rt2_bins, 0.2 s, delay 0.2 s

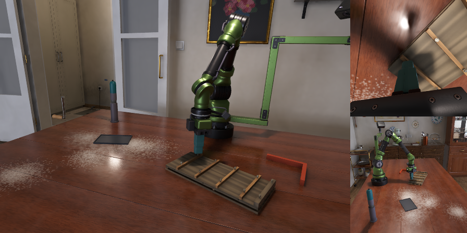R 337 -18 49, 0 -1 -100, 85 53 0, 0. Camera 1030 119 371, -91 -30 -27, -32 95 3

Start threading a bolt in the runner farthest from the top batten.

0 128 128 128 128 128 48 255
